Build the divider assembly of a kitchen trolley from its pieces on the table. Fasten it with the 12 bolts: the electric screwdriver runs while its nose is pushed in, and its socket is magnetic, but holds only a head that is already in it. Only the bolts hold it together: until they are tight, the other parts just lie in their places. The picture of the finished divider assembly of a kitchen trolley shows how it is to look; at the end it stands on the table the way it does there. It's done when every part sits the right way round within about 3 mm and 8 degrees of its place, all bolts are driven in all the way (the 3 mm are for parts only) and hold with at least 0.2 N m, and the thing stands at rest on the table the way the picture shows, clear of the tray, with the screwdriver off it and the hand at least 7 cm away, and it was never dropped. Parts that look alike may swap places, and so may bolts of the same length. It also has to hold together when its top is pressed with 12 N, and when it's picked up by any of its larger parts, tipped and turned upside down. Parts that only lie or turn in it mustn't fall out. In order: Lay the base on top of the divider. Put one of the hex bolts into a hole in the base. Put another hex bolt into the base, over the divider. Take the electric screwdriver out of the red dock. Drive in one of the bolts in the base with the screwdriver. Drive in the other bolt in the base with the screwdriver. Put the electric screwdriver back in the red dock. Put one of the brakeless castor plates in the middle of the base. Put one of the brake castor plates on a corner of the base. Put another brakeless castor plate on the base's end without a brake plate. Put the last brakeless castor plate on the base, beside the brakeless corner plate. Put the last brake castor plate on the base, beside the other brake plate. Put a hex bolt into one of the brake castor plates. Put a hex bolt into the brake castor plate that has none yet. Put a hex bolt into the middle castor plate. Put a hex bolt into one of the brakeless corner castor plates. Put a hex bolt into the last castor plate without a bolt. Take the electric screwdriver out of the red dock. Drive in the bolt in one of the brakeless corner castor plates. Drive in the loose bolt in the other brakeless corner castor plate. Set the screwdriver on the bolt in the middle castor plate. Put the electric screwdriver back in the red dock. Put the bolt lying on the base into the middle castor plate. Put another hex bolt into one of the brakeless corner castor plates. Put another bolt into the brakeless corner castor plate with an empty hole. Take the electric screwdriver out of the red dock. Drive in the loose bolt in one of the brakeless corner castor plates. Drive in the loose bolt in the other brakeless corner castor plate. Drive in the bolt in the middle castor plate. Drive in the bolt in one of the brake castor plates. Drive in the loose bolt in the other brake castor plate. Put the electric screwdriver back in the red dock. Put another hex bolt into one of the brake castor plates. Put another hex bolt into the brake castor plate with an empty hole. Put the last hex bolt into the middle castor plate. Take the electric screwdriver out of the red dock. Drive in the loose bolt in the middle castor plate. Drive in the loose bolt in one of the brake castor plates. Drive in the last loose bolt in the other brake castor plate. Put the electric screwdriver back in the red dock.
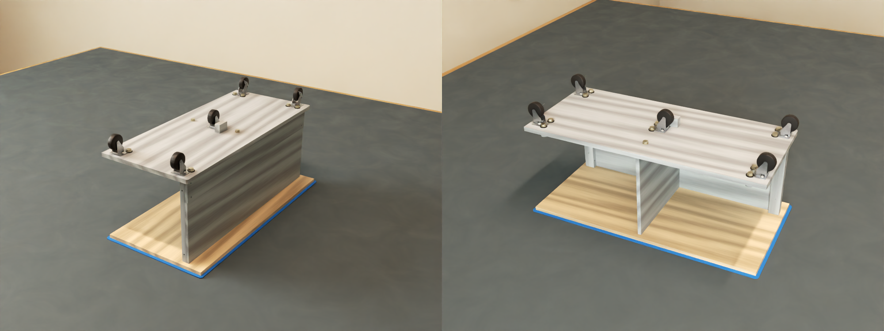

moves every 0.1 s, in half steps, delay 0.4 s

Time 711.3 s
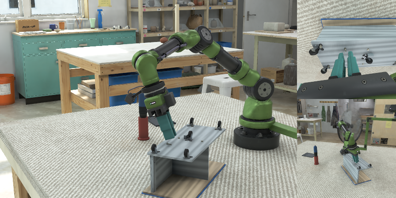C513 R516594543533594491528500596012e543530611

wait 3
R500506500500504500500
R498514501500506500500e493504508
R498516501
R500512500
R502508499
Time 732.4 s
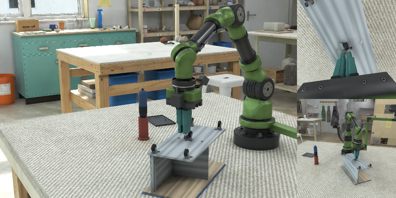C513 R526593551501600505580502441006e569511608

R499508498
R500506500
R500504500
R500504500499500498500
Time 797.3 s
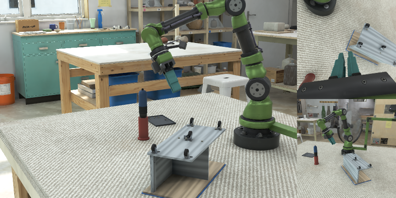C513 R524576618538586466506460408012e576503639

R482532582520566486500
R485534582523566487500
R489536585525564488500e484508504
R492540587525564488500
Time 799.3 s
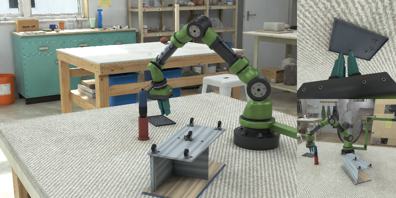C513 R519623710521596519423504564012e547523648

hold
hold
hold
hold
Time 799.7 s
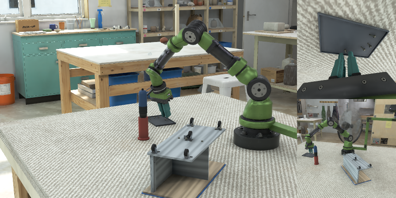C513 R519625713524594525427500569012e543527648

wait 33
R500502500
R502510499500502500500
R502514499
R502514499500502500500
R500512500
R500508500
R500504500
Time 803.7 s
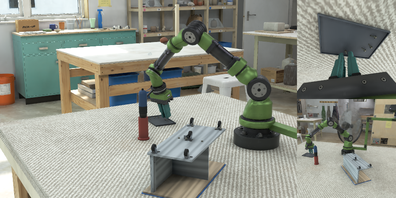C513 R519627713524594524428500569012e543527648

R500502500
hold
R500500500500500500488
hold
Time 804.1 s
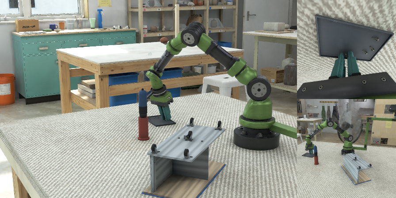C513 R519629713524594524428500570012e542528648

hold
hold
hold
hold
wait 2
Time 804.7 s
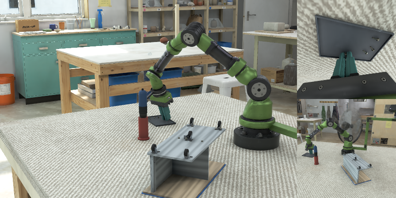C513 R519629713524594524428500570006e542528648

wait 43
R500496500
R500490500
R500486500
R500480491498496504500
R500470475492488507500
R499456457486480508500
R498442439481474511500
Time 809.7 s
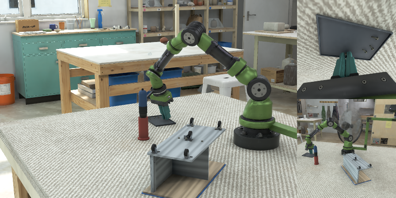C513 R519628713524594524428500570006e542528648

R499438425479470512500
R498438416479468512500
R498442409483468510500
R499448406484468509500
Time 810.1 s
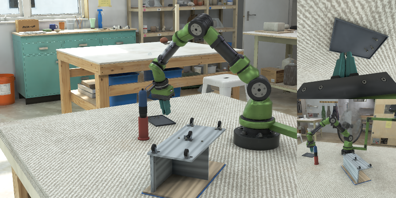C513 R519619706516597520421501561006e549521646

R500456403486468508500
R499460402490470506500
R500464399493470504500
R504470399496470505500
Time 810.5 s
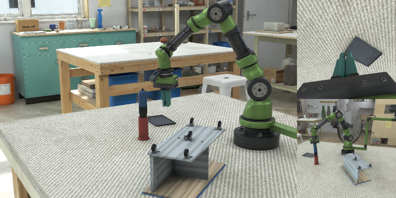C513 R518606687503600509408500540006e566508641

R507472399499474505500
R507474399499474505500
R509474398500474504500
R510476397502476503500
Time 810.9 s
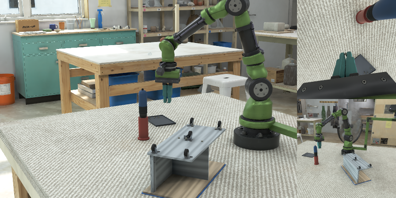C513 R518597665497600502401497517006e580502636

R511476399503476505500
R514476400504476507500
R517476401504478507500
R517476401506478506500
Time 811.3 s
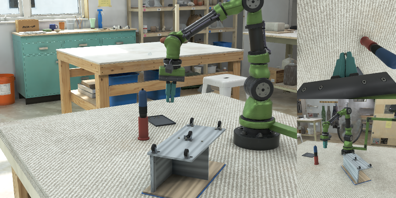C513 R520591642493600502400493497006e592500634

R520478401508478507500
R521482400508476507500
R523488399511476507500
R526496400513474506500
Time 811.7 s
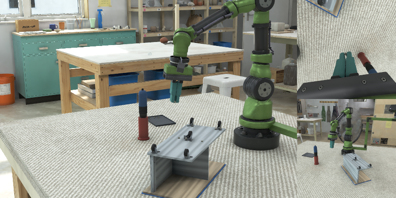C513 R523586620487599504403489479006e600499634

R528510408516472504500
R527524418520472502500
R524538438521476500500
R520550463519480496500
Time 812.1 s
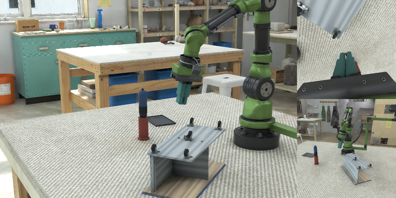C513 R528583598481598510409486460006e601499632

R515548482516486496500
R509538492511490496500
R503526498507494496500
R503518501
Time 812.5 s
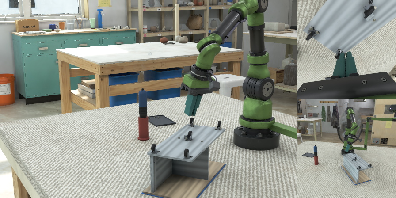C513 R534589582477595520419493442006e592500625

R501512502500500500500
R500506500
R499504498
R499502498500500500514
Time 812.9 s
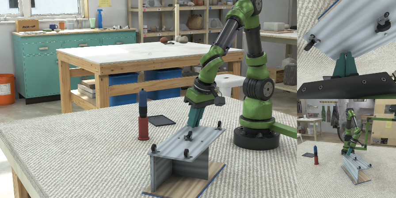C513 R535597580479594526423500436006e586502619

R500502500500500500506
hold
hold
hold
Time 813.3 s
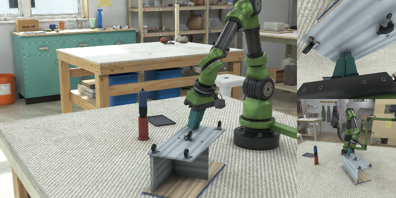C513 R536598580479594526423500436006e585502619

hold
hold
hold
hold
